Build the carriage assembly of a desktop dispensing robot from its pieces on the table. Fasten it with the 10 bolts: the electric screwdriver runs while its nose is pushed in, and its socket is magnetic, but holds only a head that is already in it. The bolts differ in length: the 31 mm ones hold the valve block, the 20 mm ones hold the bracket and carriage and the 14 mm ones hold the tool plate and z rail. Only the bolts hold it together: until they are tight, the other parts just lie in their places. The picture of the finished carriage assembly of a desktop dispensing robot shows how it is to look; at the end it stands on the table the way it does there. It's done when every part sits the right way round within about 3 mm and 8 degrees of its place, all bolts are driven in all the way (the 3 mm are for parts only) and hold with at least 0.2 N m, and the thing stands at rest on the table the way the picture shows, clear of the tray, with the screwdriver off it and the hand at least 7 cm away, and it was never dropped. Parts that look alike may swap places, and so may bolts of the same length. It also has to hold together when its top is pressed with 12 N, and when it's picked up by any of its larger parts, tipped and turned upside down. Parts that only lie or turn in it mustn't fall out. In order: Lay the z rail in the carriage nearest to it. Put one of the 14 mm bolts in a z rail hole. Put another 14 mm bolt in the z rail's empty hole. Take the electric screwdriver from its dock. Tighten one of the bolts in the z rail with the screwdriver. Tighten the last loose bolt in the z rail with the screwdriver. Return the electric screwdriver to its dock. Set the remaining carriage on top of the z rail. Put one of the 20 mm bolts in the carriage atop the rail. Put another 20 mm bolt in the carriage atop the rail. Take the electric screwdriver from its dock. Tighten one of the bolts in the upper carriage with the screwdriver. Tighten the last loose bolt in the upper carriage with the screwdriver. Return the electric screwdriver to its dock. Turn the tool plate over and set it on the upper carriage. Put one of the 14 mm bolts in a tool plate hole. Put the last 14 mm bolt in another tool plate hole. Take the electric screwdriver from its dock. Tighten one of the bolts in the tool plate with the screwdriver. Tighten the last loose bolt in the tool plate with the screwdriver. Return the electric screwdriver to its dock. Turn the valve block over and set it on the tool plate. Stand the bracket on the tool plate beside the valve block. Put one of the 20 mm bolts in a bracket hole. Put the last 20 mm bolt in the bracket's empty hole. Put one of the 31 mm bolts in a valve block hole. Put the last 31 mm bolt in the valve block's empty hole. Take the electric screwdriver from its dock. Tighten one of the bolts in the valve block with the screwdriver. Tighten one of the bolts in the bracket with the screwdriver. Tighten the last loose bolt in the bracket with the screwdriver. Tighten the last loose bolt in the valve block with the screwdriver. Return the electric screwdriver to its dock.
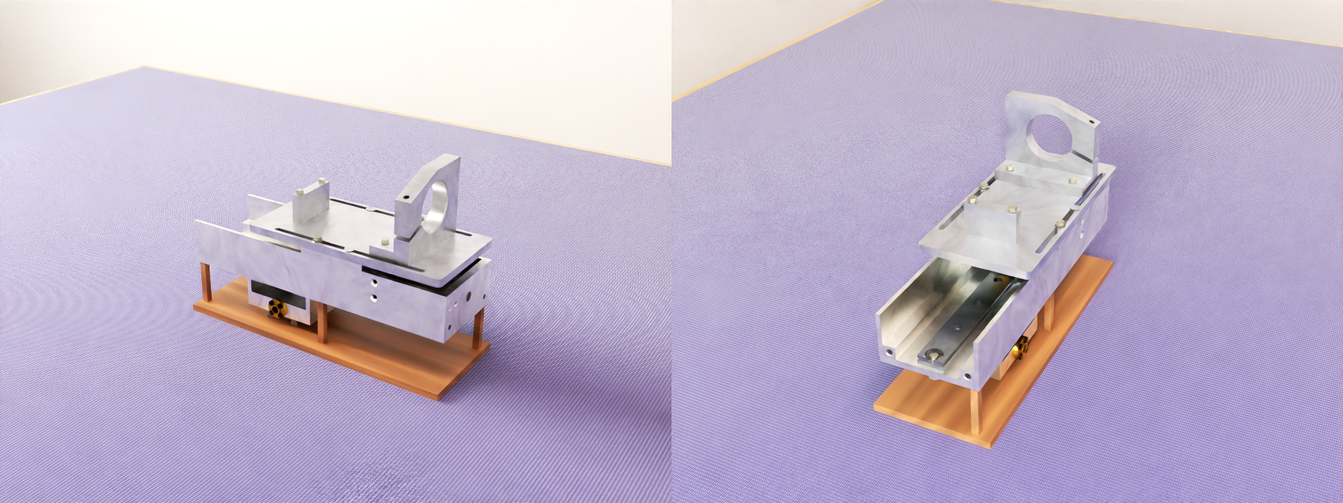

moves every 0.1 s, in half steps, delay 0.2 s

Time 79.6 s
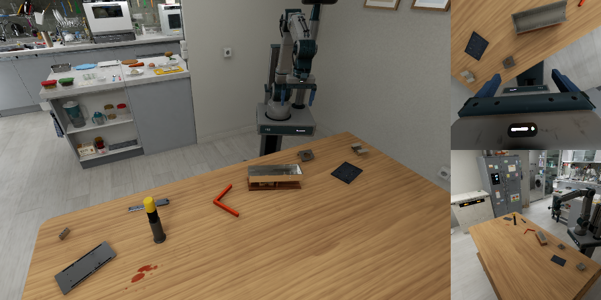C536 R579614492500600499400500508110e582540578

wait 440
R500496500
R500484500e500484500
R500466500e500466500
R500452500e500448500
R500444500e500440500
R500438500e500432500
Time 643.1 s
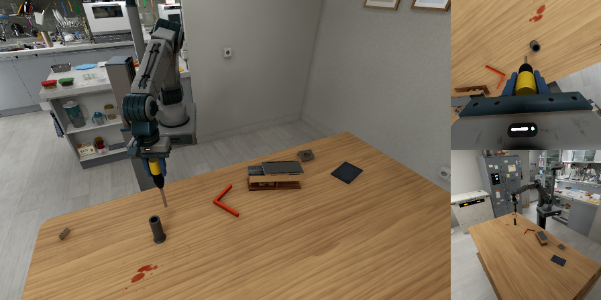C536 R443624389501600500400501502034e451538473

R476522488501504502500
R493514496498502501500
hold
hold
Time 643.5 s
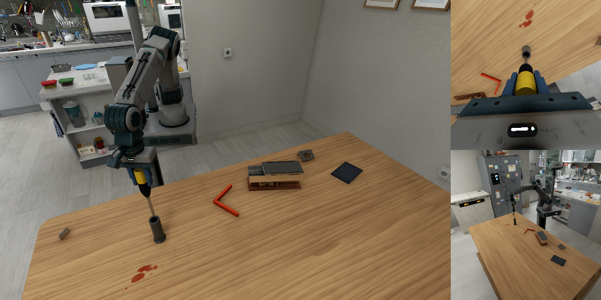C536 R435629384500600500400500508034e448542466

hold
hold
hold
hold
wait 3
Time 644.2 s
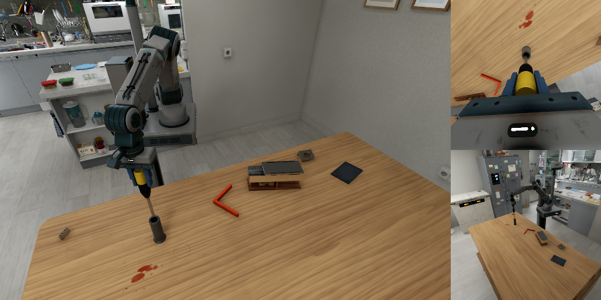C536 R435629384501600500400501508034e448542466

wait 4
R501502502
R499510502
R499518502
R499526502
R501532502
R500538500
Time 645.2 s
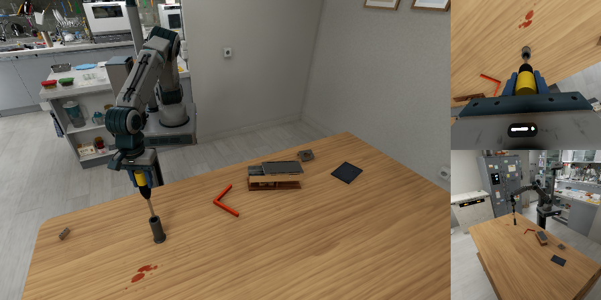C536 R435631384500600500400501508034e448543466

R502542499
R502550499
R502552501
R501552502
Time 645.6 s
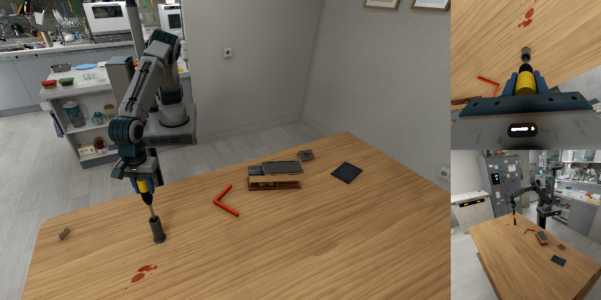C536 R435639384501600500400501508034e449545463

R499548502
R498542501
R499536498
R499528498
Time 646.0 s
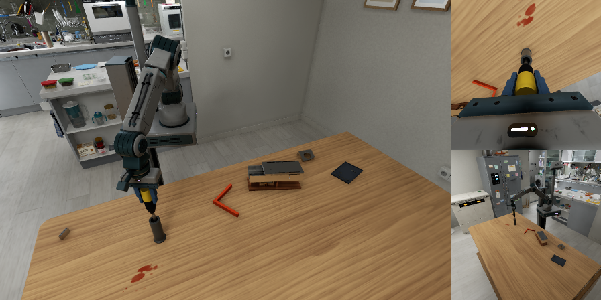C536 R435650385501600500400501508034e449549460

R498520501
hold
hold
hold
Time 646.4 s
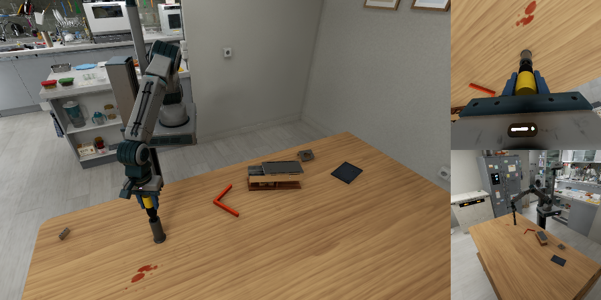C536 R435657384500600500400500508034e449552457

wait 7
R501502502
R501508502
R501512502
R500510500
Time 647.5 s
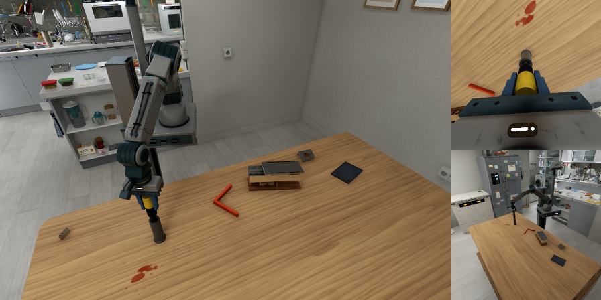C536 R435657384500600500400501508034e449552457

R501506502
R501504502
R501506502
R501508502
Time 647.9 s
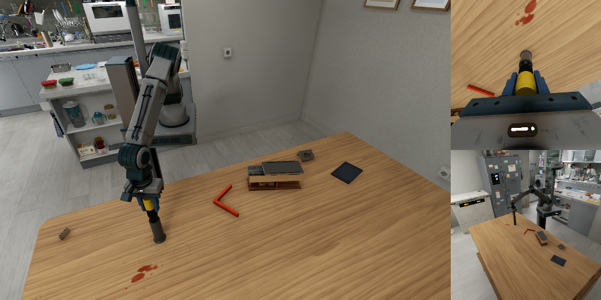C536 R435660384500600500400501508034e449553456

R501510502
R501508502502500499500
R499506504
hold
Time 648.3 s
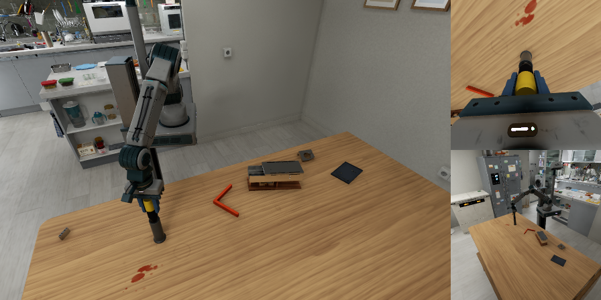C536 R435661384500600499400500508034e450553456

hold
hold
hold
hold
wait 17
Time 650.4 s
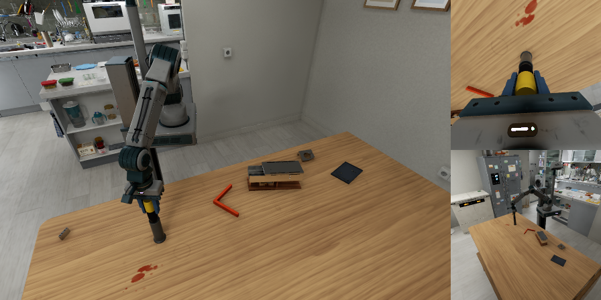C536 R435662384501600499400501508034e449554456

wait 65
R499504504504500501518
hold
hold
R502500501500500500500
R501494502
R501482502
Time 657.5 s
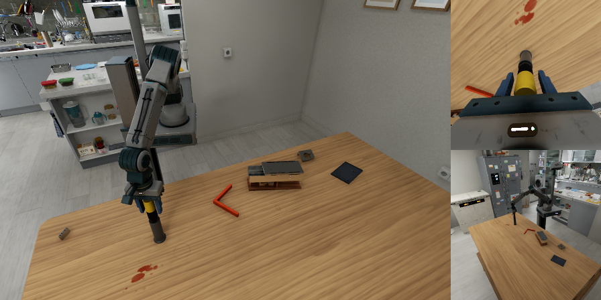C536 R435663385501600500400501508052e449554455

R499466502
R502446501
R498428501501502502500
R479418497503506503500
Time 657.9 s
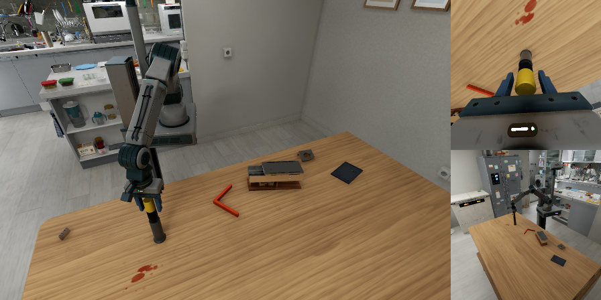C536 R435659385501600500400501508052e449553457

R453422496504514507500
R426444495505522511500
R408468498506530515513
R394486500507534517500
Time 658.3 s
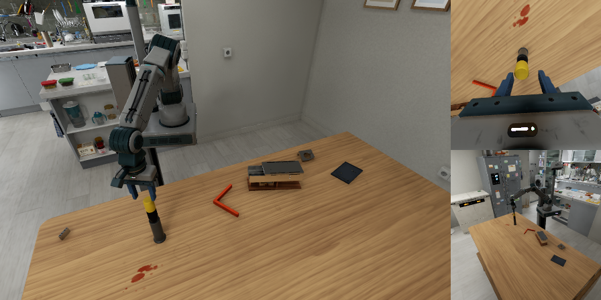C536 R431644385498600501401498513052e448547461

R388494501505536519500
R389500503503538520500
R391502504502540522500
R395504503498540523500
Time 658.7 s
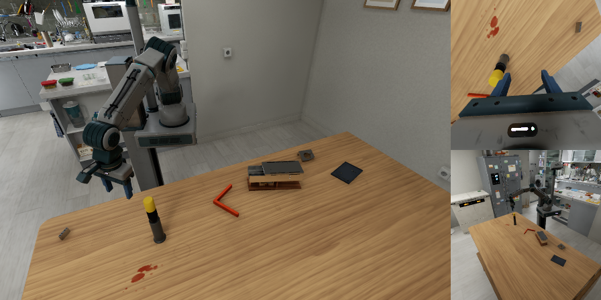C536 R410639384488599507407486534065e445550458

R397502501497542526500
R397500501495542526500
R397500501492542525500
R397504501490542525500
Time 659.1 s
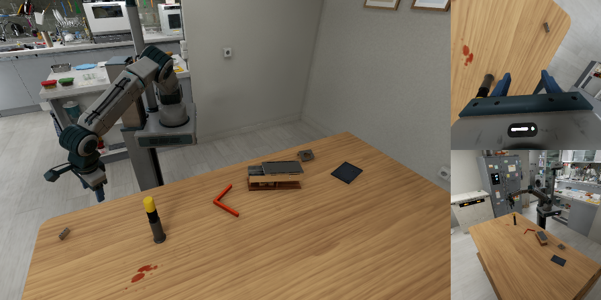C536 R389640385475596512424473559065e441557452

R397508503488542526500
R399520502486540526500
R405532503484538525500
R414548504482538526500
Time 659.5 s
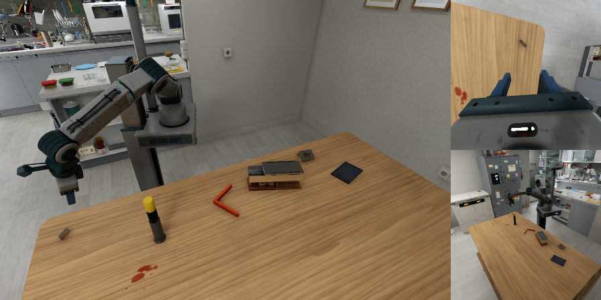C536 R367641385463591516451466580065e437565446

R427562505480536526500
R443580505480534524500
R462590504477532523500
R475594500477532521500
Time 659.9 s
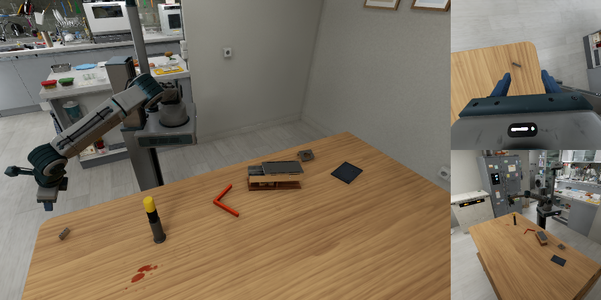C536 R349650386451586517481470594065e433576441

R485594498477530521500
R491598496478526518500
R495598497480524518500
R498590499483520513500
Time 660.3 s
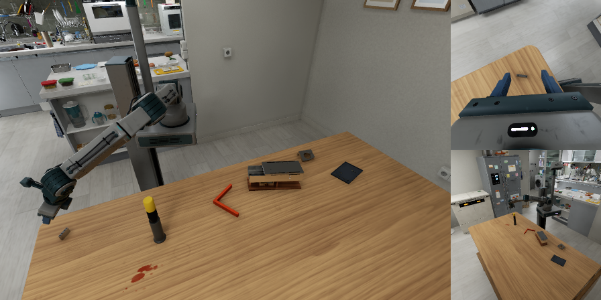C536 R343669386443580517507484599065e434592436

R498576499486514510500
R496554501491508506500
R497536503495504503500
R498516501
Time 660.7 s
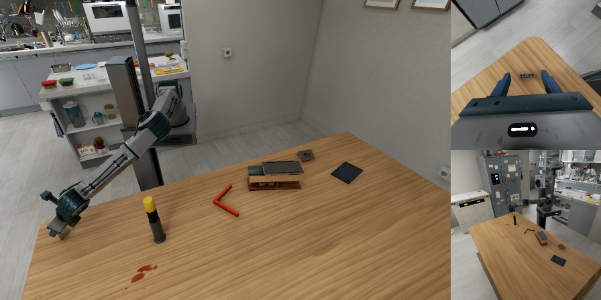C536 R342687385437576516522498597065e436607434

R500506500
hold
hold
hold
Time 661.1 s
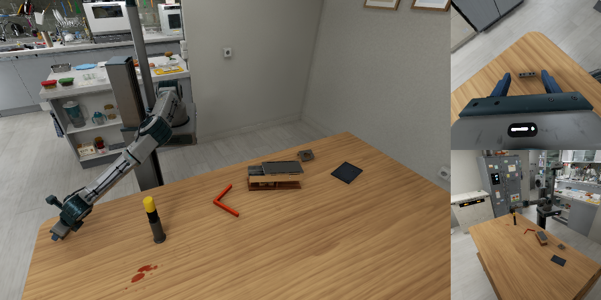C536 R342692385436576515524500597065e435611434

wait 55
R501504502
R501510504
R501522504
R501528502
R501526502
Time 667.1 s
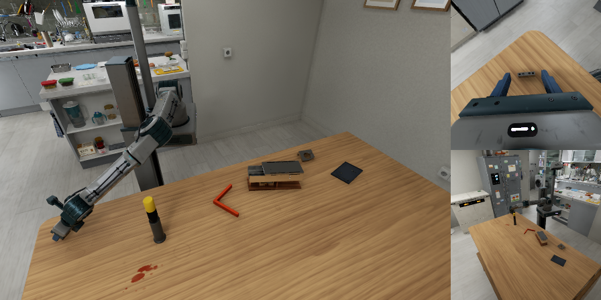C536 R342693386436576515524500597065e436612434

R500516500
R499510502
R498506501
hold
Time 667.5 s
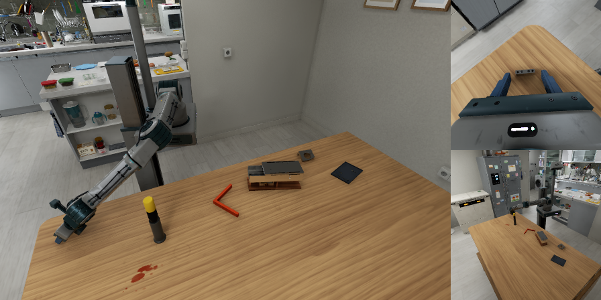C536 R342698386436576515524500597065e435615434

hold
R500498500500500500460
R500498500500500500460
R500500500500500500460
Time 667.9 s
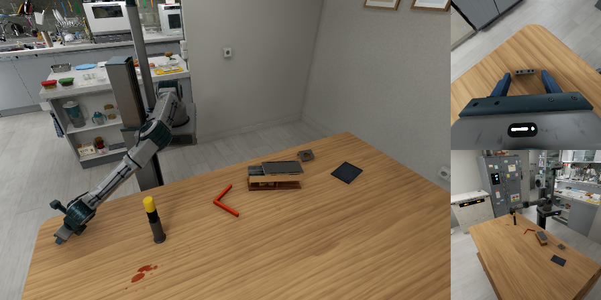C536 R342699386436576515524500597065e435616434

R501500502500500500490
R500500500500500500490
R500500500500500500490
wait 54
R500496500
R501484502
R507472504501498498500
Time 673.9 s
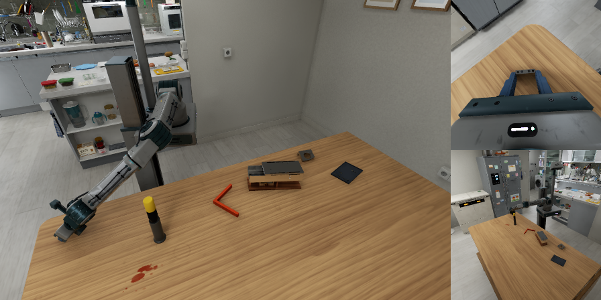C536 R342699386436576516524500597040e435615434

R526466512510496489500e516464500
R551468519517494479500
R574474530523492471500
R588484541527490462500
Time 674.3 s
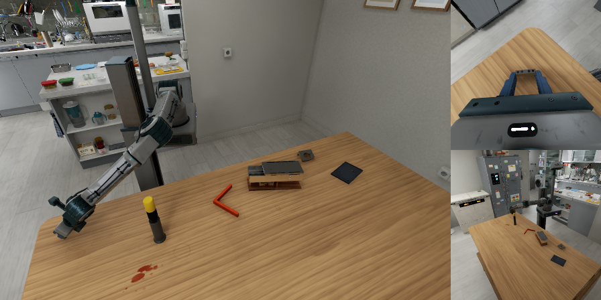C536 R344694387438577516523497597040e437611434

R596488542529486455500
R598492540528484451500
R595496537528482449500
R590500536525482448500
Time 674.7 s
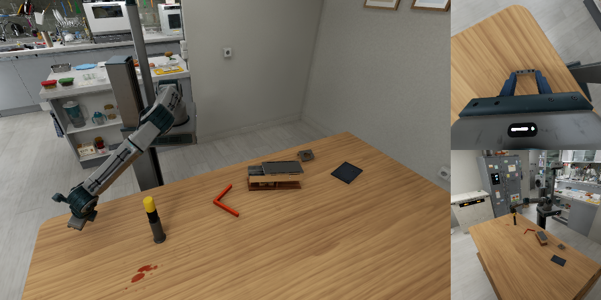C536 R358690393454585525514479597040e439597435

R584504535522482444500
R582504536520482443500
R580502536515482442500
R582500534513482441500
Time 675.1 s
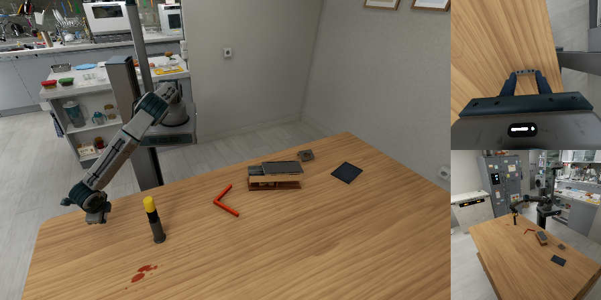C536 R379690401485591538487460591040e435588437

R584500535509482440500
R586498535505484441500
R589498538503486441500
R591502540501486444500
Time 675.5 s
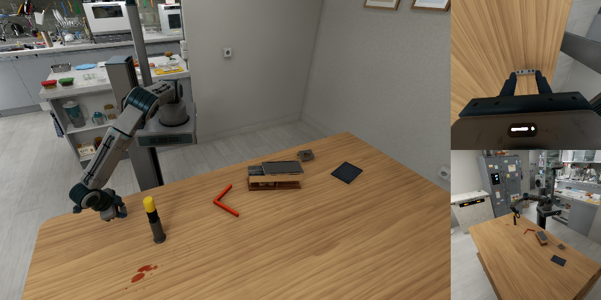C536 R394690408512588545462462584040e427584438

R593504539498488445500
R589508538497490449500
R577518533495494460500
R558530524496496470500
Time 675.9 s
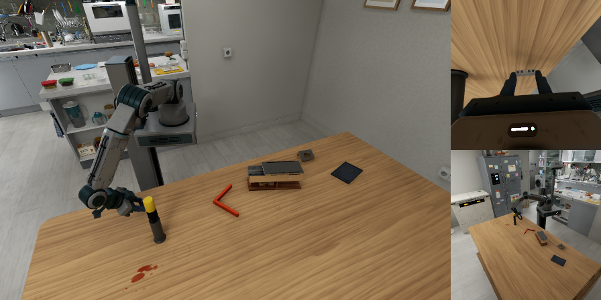C536 R415690416543575549440484578040e421582439

R532534512
R510532506
R501522502
R498514501
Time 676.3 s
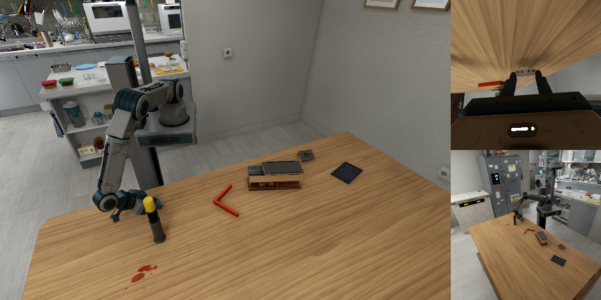C536 R426694421557566549435499576040e418586438

R498508501
R500506500
R500504500
R500504500
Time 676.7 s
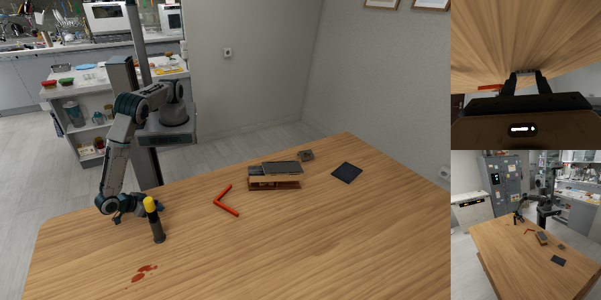C536 R427698421557566549435500576040e418588437

hold
hold
hold
hold
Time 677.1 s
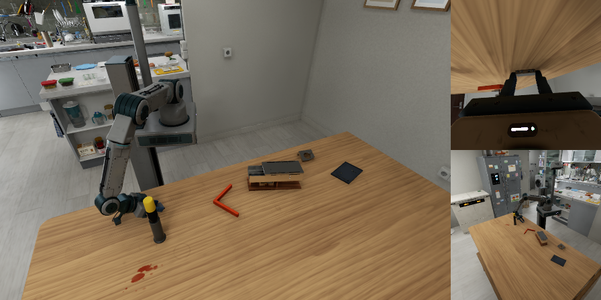C536 R427699421557565549435499576040e418589437

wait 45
R500502500
R500500500499500498525
hold
hold
hold
R500500500499500502500
R500500500494500508500
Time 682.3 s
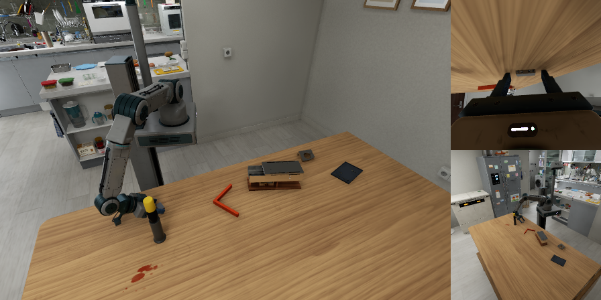C536 R427699421558565549435500576065e417589437

R500500500487500514500
R501498502481500522500
R501498502473500530500
R500498500465500540500
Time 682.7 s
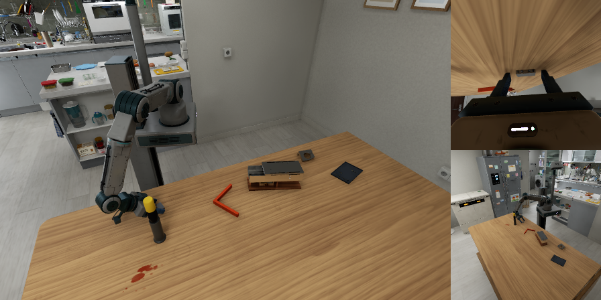C536 R427699421555570546435500576065e419586438

R500498500461500546500
R500500500459500548500
R500500500459500548500
R500500500460500550500
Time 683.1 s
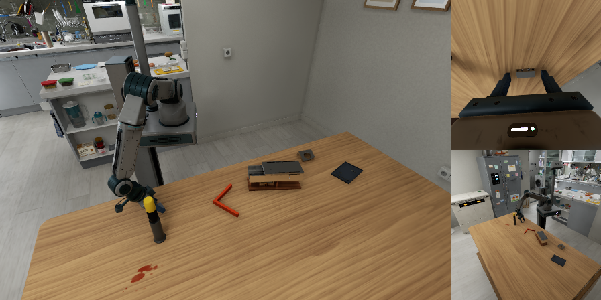C536 R427699421534590528436500577065e431570443

R500498500458500551500
R500500500458500551500
R500500500459500548500
R500502500459500548500e552508515
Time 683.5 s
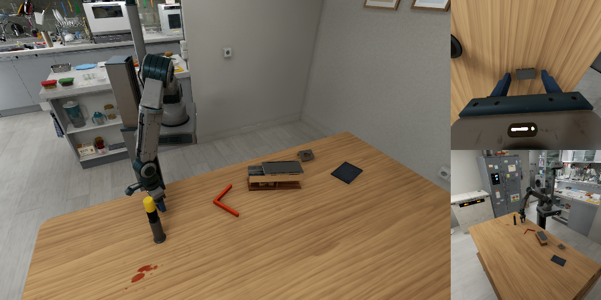C536 R427699422501600500436500577065e445559450

R500500500459500548500
R502500501462500543500
R504500501468498536500
R500502500478500527500
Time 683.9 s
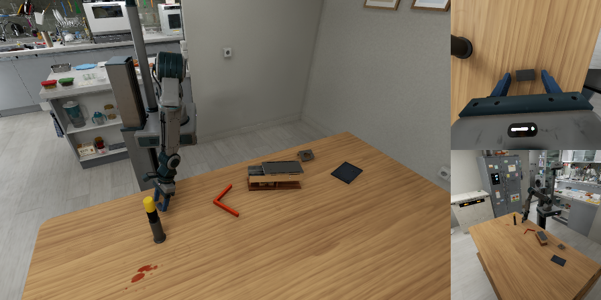C536 R426699422467591473436500577065e456560454

R498502501486500518500
R499502498492500510500
R500502500
hold
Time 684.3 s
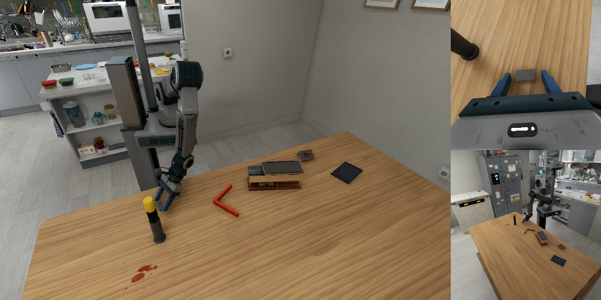C536 R427699422451577459436500577065e468567454

hold
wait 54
R499500498
R501502498500500500460
R501502498500500500460
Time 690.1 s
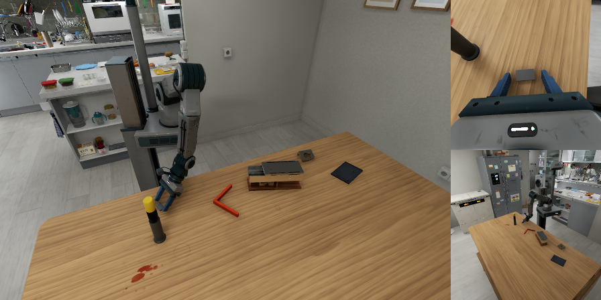C536 R427700422449575458436500577065e469568454

R502500499500500500460
R500500500500500500490
R500500500500500500490
R500500500500500500490
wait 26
R500494500
R500482500
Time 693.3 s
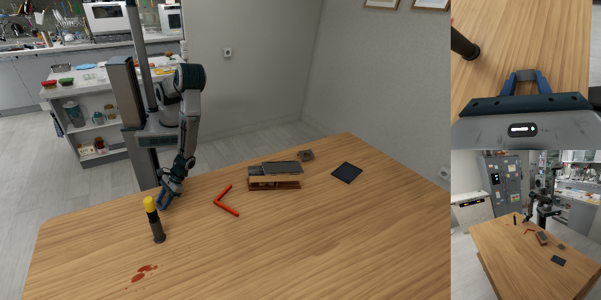C536 R427700421449575458436500577040e470568454

R509468504499500496500
R532458510499502488500e486446526
R559456517501504479500
R580460526501506473500
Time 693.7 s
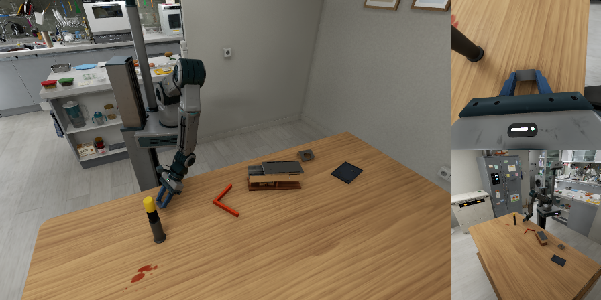C536 R428695422451576457436501577040e469565456

R593466531504506468500
R604468532505506464500
R606470532506508459500e471448537
R606474532505508457500
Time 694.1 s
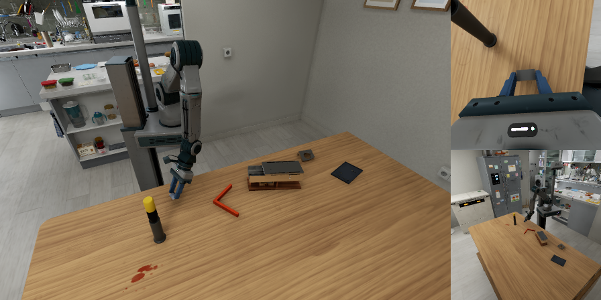C536 R445687427465585460440513579040e467552465

R605476530509510456500
R610478531511510456500
R612476530512512453500
R610472531514512453500
